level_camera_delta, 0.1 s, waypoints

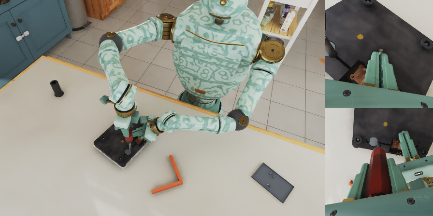R -101 726 474, 0 100 0, 22 0 98, 30. L -91 865 546, -76 64 11, 13 -1 99, 3. Base. Camera 1671, 3 78 63, 100 -4 0

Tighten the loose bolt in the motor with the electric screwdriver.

R500501500500501499490 L501503499499501498503 B500500500
